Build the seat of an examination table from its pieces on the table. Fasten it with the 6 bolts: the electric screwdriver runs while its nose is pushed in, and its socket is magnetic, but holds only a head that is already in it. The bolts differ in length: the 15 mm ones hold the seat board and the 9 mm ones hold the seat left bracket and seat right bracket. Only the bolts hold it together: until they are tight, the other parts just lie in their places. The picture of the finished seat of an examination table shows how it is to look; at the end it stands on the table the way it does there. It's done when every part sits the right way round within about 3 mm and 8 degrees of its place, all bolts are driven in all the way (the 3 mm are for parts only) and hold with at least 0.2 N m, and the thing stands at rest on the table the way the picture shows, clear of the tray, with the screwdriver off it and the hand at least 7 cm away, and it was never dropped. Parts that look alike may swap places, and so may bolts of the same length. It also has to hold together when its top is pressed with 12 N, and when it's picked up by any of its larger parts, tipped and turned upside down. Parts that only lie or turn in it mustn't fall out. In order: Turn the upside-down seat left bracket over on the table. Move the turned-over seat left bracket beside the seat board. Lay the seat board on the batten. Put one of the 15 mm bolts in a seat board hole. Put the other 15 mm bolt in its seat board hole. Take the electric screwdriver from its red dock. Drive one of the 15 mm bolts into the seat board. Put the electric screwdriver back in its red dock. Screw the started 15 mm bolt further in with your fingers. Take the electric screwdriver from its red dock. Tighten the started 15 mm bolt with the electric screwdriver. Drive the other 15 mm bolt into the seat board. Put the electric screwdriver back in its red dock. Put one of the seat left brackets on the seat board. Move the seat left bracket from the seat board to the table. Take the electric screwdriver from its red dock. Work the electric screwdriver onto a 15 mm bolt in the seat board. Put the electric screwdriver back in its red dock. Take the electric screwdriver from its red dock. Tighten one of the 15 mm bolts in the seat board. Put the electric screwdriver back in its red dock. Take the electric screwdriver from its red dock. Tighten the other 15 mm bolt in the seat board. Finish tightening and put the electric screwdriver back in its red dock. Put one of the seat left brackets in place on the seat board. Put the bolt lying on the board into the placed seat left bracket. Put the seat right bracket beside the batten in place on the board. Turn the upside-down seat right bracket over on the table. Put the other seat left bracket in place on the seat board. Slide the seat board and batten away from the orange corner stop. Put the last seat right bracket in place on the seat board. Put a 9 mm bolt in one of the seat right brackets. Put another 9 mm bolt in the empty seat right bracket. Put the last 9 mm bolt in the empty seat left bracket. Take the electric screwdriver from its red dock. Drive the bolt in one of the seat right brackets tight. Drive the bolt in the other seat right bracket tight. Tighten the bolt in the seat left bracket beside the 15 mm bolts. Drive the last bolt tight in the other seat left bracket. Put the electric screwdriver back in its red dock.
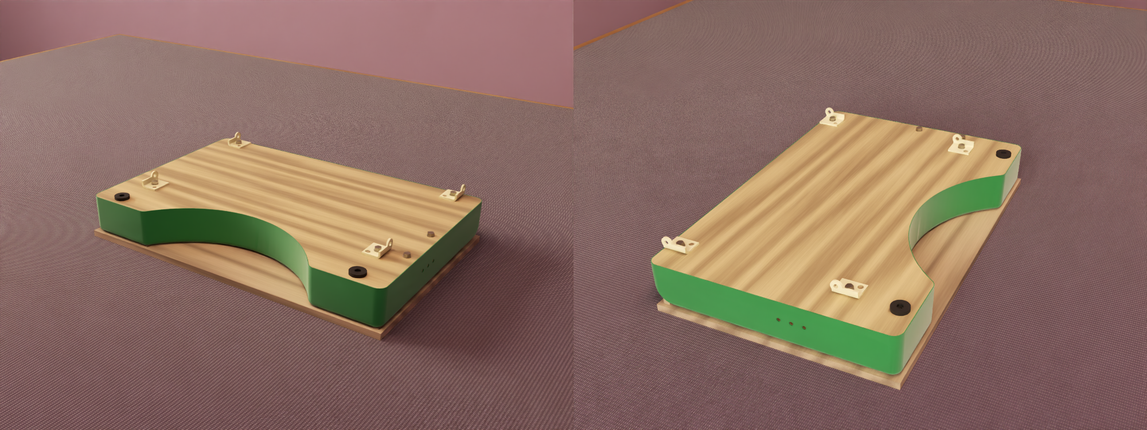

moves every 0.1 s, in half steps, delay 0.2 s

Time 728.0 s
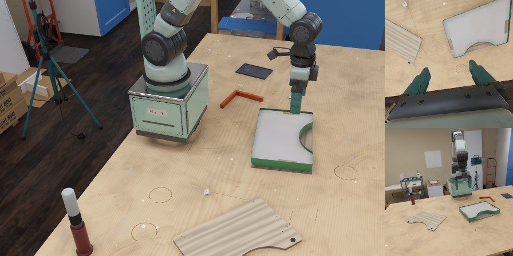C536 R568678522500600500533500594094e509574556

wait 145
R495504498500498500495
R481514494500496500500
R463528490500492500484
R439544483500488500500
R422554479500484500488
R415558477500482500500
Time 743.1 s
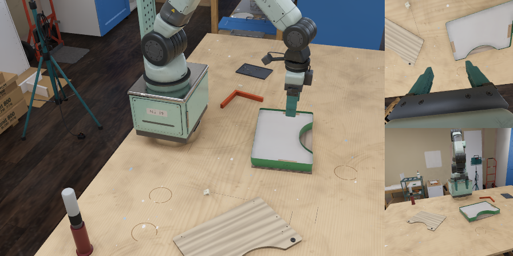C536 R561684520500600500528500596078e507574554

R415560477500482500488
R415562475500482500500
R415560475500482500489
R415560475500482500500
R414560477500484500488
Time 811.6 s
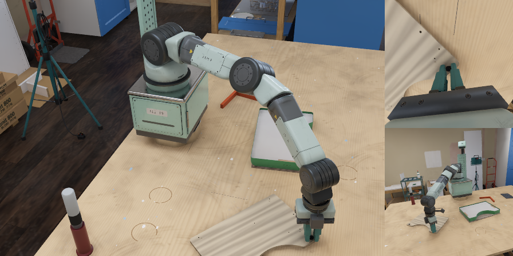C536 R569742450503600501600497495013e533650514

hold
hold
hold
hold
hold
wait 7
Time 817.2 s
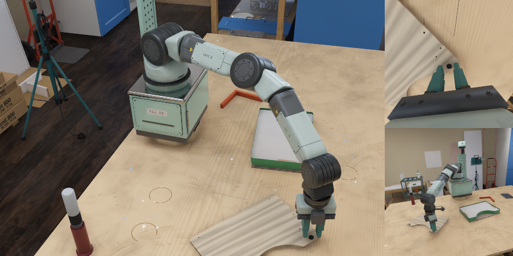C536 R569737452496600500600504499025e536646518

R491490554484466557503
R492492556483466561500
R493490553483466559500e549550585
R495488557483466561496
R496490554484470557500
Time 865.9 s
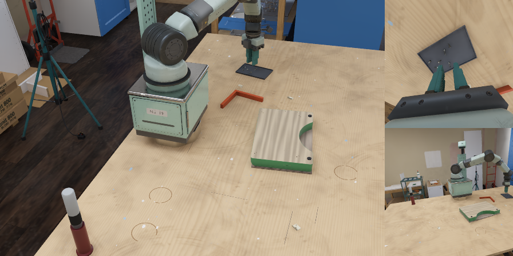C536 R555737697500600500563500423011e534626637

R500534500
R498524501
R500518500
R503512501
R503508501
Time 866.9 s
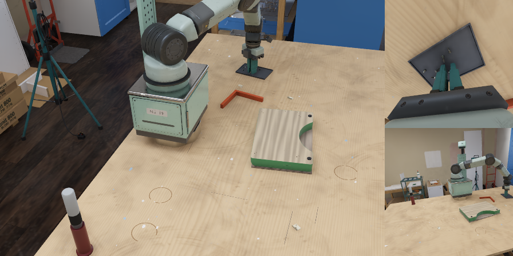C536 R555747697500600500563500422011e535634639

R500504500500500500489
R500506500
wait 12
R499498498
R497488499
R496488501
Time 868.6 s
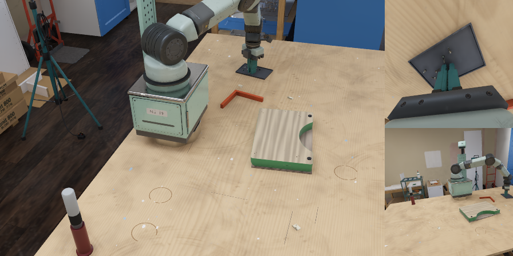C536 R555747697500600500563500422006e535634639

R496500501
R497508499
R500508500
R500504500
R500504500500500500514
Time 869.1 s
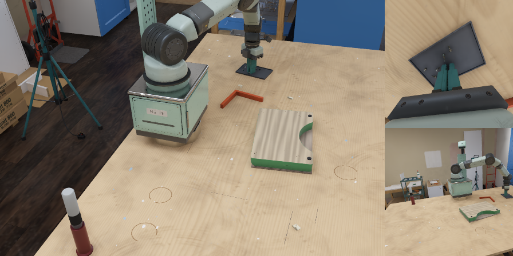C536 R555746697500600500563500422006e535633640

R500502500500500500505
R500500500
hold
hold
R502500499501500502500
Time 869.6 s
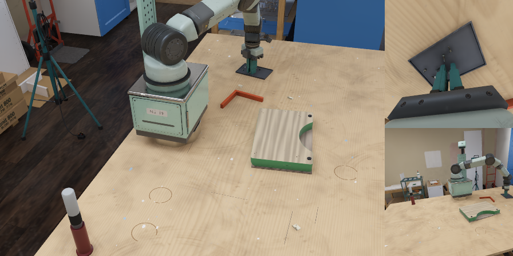C536 R555747697500600500563500422011e535633640

R503498501499500503500
hold
R501500504499500503500
R503500501497500503500
R504500501497500503500
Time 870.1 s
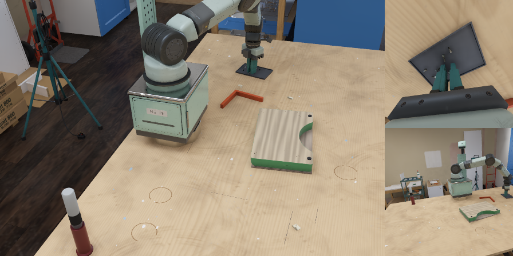C536 R555747697499600499563500422011e535635639

R503502501499500503500
hold
R500504500
R500504500500500500489
hold
hold
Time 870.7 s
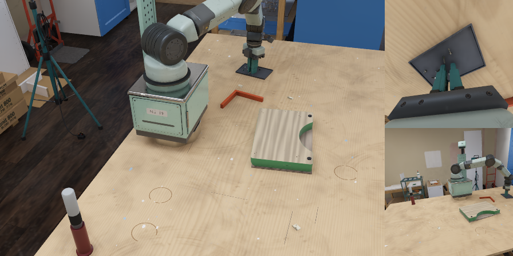C536 R555747697497600498562500422011e535636639

hold
hold
hold
hold
hold
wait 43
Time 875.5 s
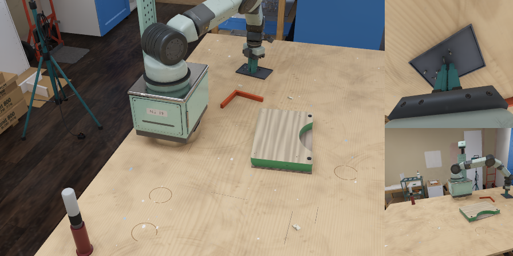C536 R556747697497600498562500422006e535636639

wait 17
R501490496500502500500
R501470491497504499500
R513456470490518491500
R525456438480538479500
R533466414476552473500
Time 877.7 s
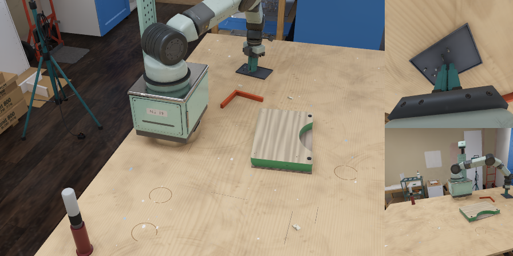C536 R556742695499600495558497419006e535631639

R537476406474556469500
R536480405473556465500e457468528
R535480401472558463500
R534478403475556460500
R534478399475556458500
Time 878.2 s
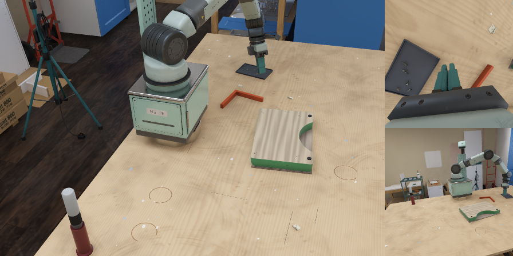C536 R565735671518594470509468406006e525619643

R533476401476554455500
R532476400477552453500
R532478398476550451500
R532476398478548450500e475530530
R532478398478544449500
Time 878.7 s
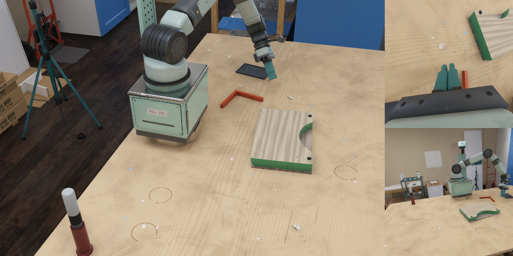C536 R574729645530575440451458423006e518620649

R532478398477542447500
R531478400476540445500
R529474401476538443500
R526478406474532445500
R521486414474526450500
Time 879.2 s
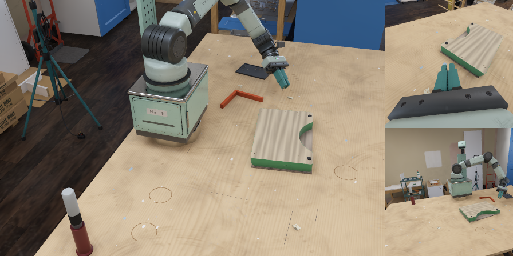C536 R582723619531545416412480456006e515632656

R510500439477514464500
R501514461479506478500
R497518484486502490500
hold
hold
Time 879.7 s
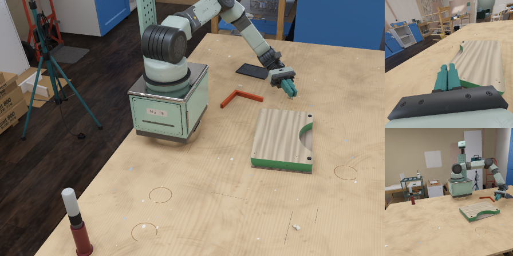C536 R584723605530519406405500470006e515649658

R500500500500500500500
hold
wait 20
R496502495
R485506486
R472510476
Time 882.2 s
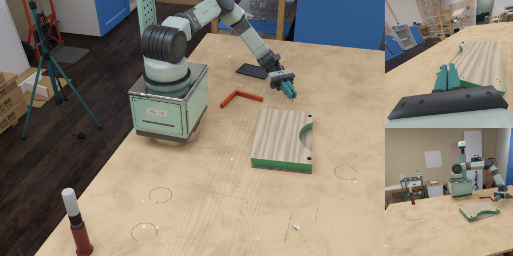C536 R584724605529519406405500470006e515650658

R467514471
R470516475
R481522483
R492522490
R497516497
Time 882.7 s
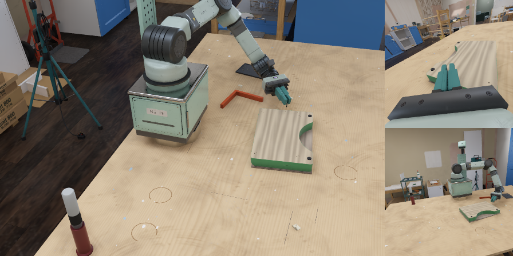C536 R577727599530518406405500470006e512650660

R498508501
R500506500
hold
R500504500
R501506502
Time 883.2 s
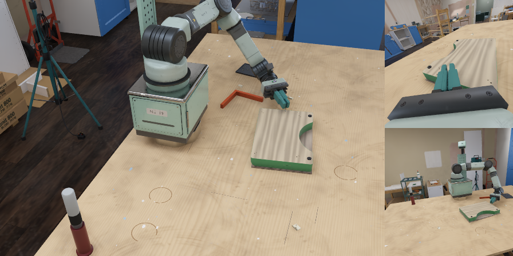C536 R577730598529519406405500470006e513653659

R501506502e496510501
R500504500
hold
hold
hold
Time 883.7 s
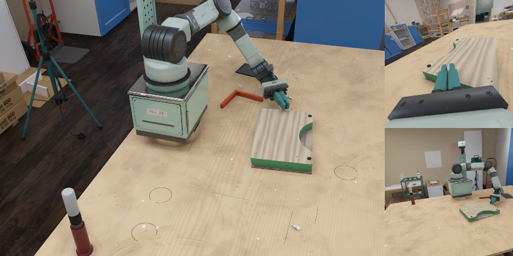C536 R577731598529519406405500470006e512654660

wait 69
R500500500500500500514
R500500500500500500505
hold
hold
hold
hold
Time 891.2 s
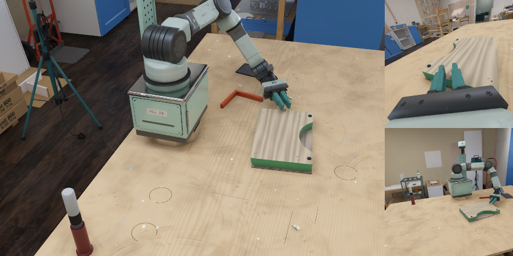C536 R577731598529519406405500470011e512654660

hold
R497490510
R493478524504500501503
R491462539517498505500
R489448553529496509509
R489458576538494512500
R490486597541492513507
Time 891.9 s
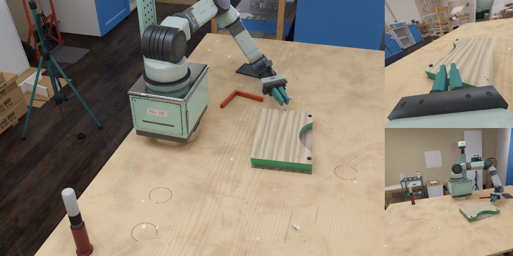C536 R575726604530526408405500469019e510641660

R488508610541488513500
R487514613541488513507
R486512617541488515500e497450484
R489510618542488517507
R488510617540488518500
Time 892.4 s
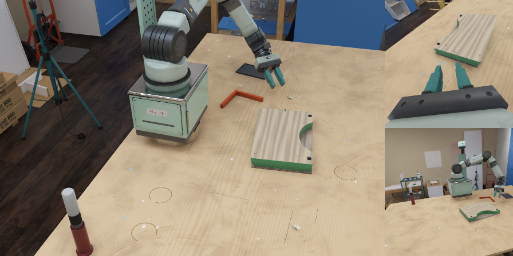C536 R572724630532560427408502461034e508622656

R484510616541488520506
R480510617541488521500
R479508615540488522500
R480506613538490523500
R481506615538490523500
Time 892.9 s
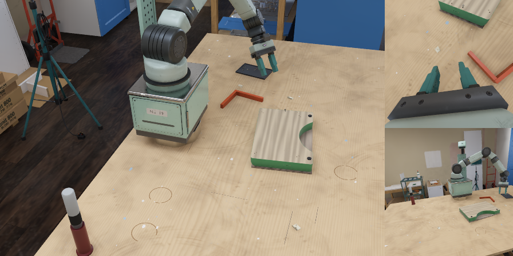C536 R568726661526586457412503452047e512614650

R483506614536490523500
R485508613535488526500
R486512605532490525500
R486514592529492522500
R485520567521494516500
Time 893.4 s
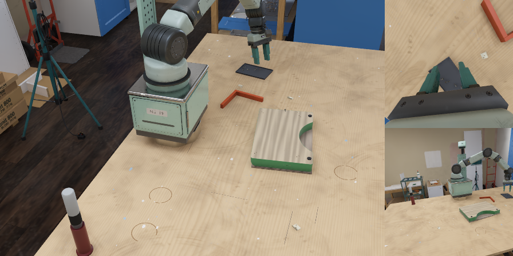C536 R564727690510599487417501444047e522619645

R491526535512496509500
R496524512
hold
R500504500
hold
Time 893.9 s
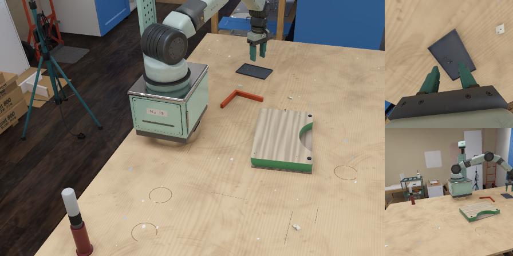C536 R562732702501600500419500442047e526626646

hold
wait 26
R500502500501500502490
R497512503
R492526507500500500480
R487540511
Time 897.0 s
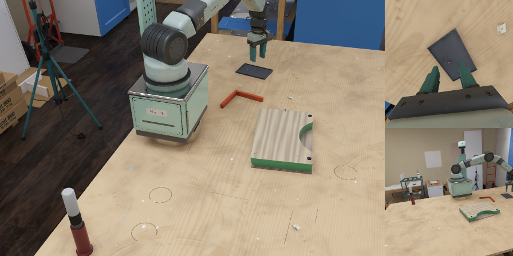C536 R562733702500600500419500442037e526627645

R487550511e491534518
R492544507
R495534504
R501520502
R500516500
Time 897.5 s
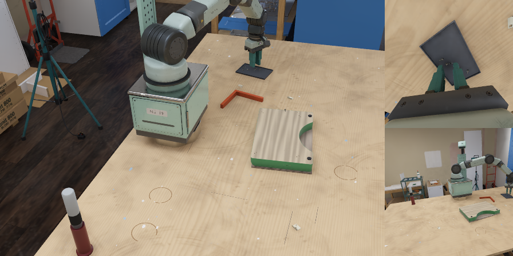C536 R559743704500600500419500441023e525635649

R500512500
R500508500
R499506503
hold
R500504500
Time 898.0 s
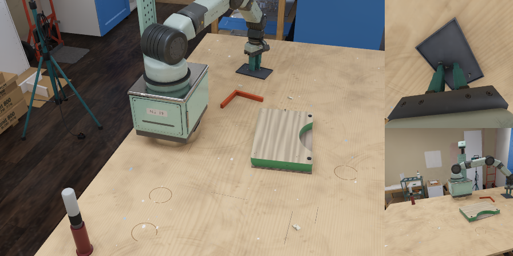C536 R559746704500600500419500441023e525637649

R500504500500500500477
hold
hold
hold
hold
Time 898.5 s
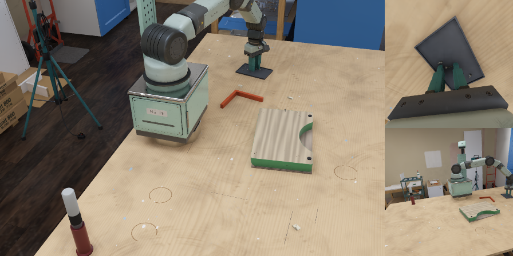C536 R559747704500600500419500441017e525637650

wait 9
R499494496
R499486490
R497488480
R496496472
R495506474
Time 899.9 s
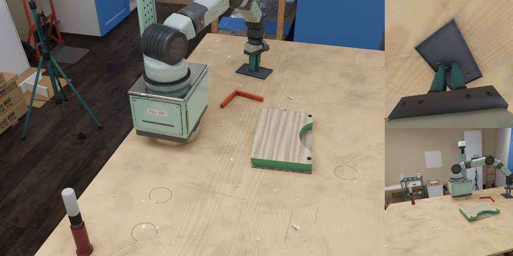C536 R559745702500600500419500441017e525634649

R499508485
R501508496
R500506500
R498504501
hold
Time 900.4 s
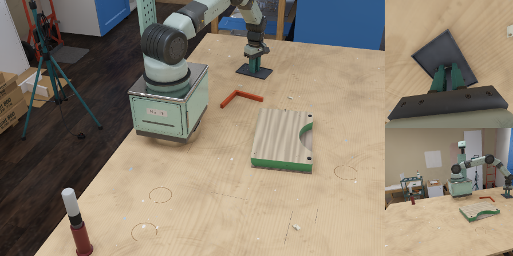C536 R558747699500600500419500442017e526633647

hold
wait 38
R500502500500500500515
R500502500500500500506
hold
R500490500500496500492
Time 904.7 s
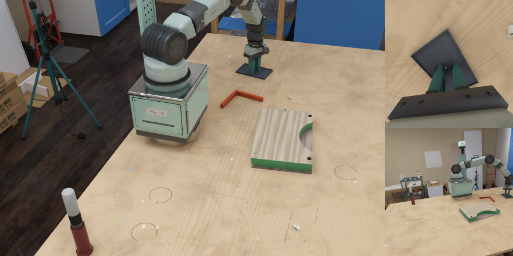C536 R558747699500600500419500441032e526633648

R501470502500490500507
R503462503500474500500
R504468501501452502506
R506478500499436503500
R506482500499432503506
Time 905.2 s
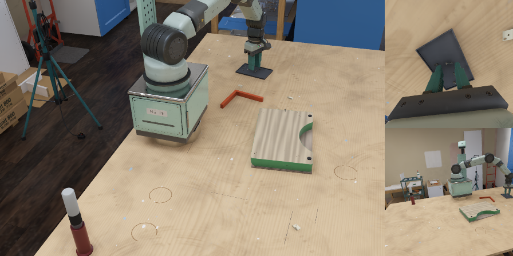C536 R558741699500600500432500427036e527629645

R507486502501430502500
R509486501501430502506
R509486501501428502500
R507484502501428502500
R507484502499428503500e510504492
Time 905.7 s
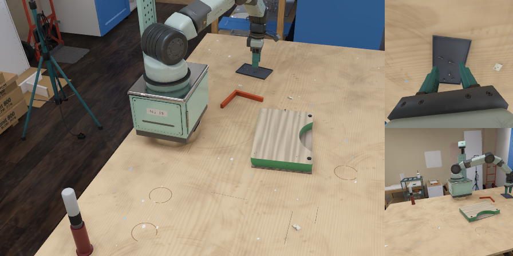C536 R560737699498600499487499401048e532629641

R508486506501430502500
R508486504501434504500
R506488500501442504500
R504490501501454502500
R504496501500468500500
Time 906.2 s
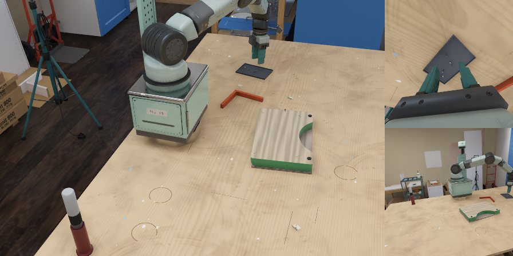C536 R562733700497600498545500411048e535631638

R501498502500480500500
hold
hold
hold
hold
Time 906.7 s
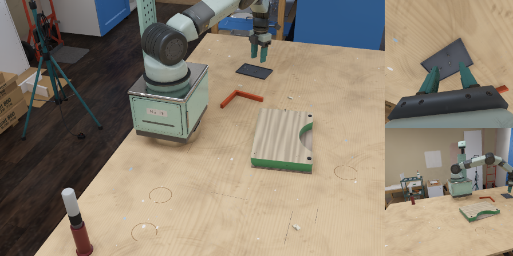C536 R562732700497600498559500419048e535631638

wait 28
R502506499500500500483
R501518497
R501534497500500500463
R501546497
R502548499
R500538500
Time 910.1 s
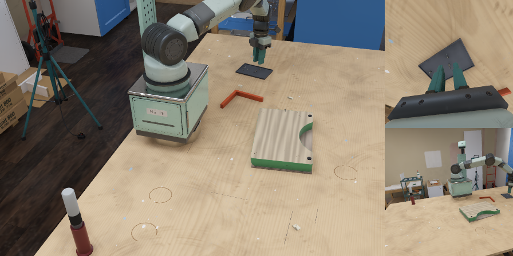C536 R563738700497600498559500419011e536635639

R501526502
R501516502
R500512500
R500510500
R500508500
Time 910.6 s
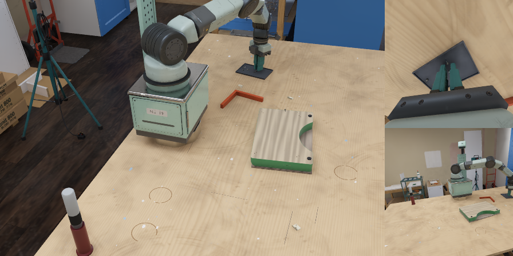C536 R563745700497600498559500419011e536641640

R500506500
R500504500
R502506499
R500504500500500500489
hold
